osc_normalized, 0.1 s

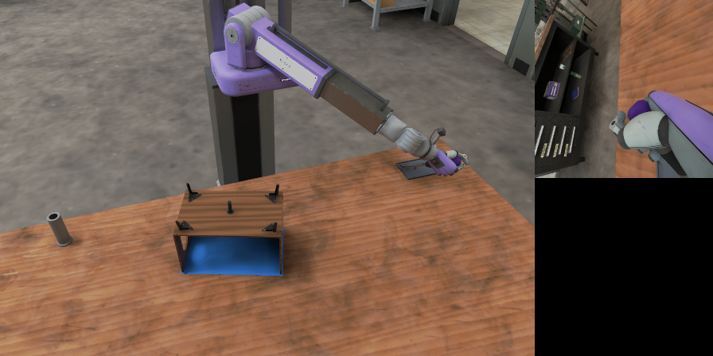R 591 602 83, -30 92 -23, 79 11 -60, 0, tips 36 65 101, 19 32 73, 5 29 74, -8 26 69, -20 27 69. Base. Camera 1567 -364 1031, -74 20 -64, 29 96 -3

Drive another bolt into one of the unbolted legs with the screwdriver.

[-0.015, -0.003, -0.002, -0.007, 0.006, 0.013, 1.00, 0.000, 0.000, 0.000, 0.000, 0.000, 0.000, 0.000, 0.000, 0.000, 0.000, 0.000, 0.000, 0.000, 0.000, 0.000, 0.000, 0.000, 0.000]
